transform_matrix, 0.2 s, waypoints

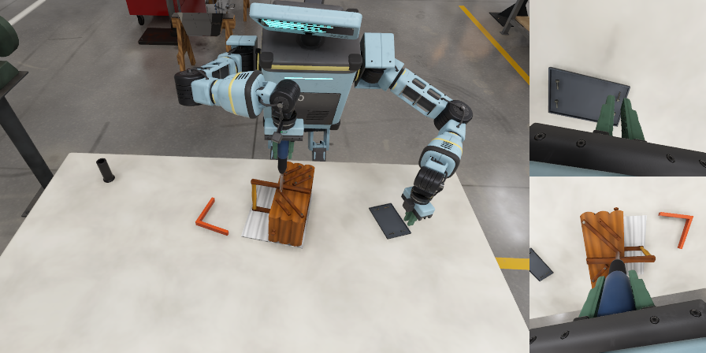R 473 -84 1095, 0 0 -100, 0 -100 0, 34. L 497 377 820, 0 0 -100, 95 33 0, 12. Base. Camera 1283 -98 1823, -70 -4 -71, -5 100 0
right matrix: 1.000 0.004 -0.005 0.473 0.004 -1.000 0.003 -0.084 -0.005 -0.004 -1.000 1.095; gripper: 0.034
left matrix: -0.325 0.946 0.001 0.497 0.946 0.325 0.001 0.377 0.000 0.002 -1.000 0.820; gripper: 0.012
base: 0.000 0.000 0.000

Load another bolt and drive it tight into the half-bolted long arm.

right matrix: 1.000 0.004 -0.003 0.472 0.004 -1.000 0.004 -0.084 -0.003 -0.004 -1.000 1.096; gripper: 0.001
left matrix: -0.325 0.946 0.002 0.497 0.946 0.325 0.001 0.377 0.000 0.002 -1.000 0.821
